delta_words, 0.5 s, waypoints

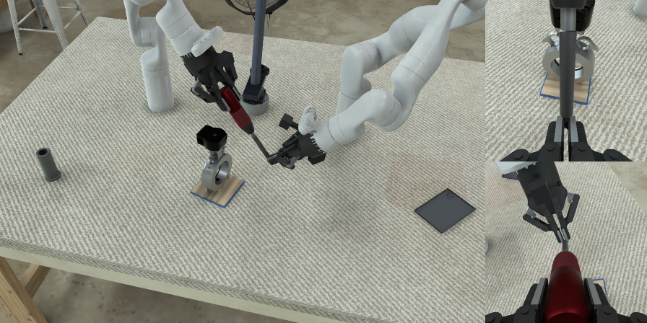R -35 647 873, 52 83 -19, -58 19 -79, 35. L 89 808 832, -69 68 23, 31 -1 95, 4. Camera 989, 0 70 71, 100 0 0

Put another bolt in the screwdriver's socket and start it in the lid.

R right 0 tipaway 15 cw 24 tipright 5 close 10 L left 1 away 3 tipaway 0 open 1
